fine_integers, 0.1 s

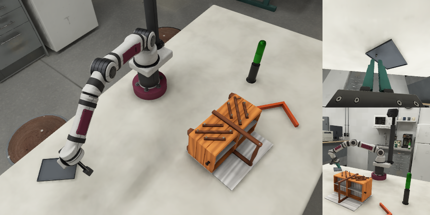R 27 -517 42, -55 -1 -83, 1 -100 0, 10. Camera 645 -603 921, -44 45 -78, 77 64 -6
2653,-51717,4174,30046,124,-9049,1008

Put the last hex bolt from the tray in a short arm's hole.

2595,-51730,3902,29992,144,-9255,1009
